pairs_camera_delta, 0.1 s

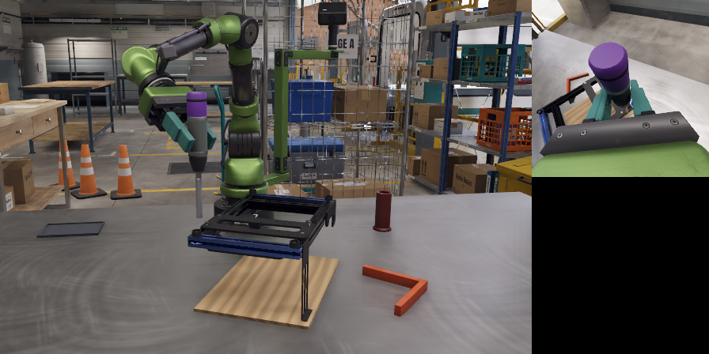R -115 -62 862, 57 68 -45, -71 14 -69, 36. Camera 431, 0 -97 -22

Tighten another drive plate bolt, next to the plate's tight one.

position x=+0 y=+0 z=+1 rotation rx=+0.0 ry=+0.1 rz=-0.5 grip=-9
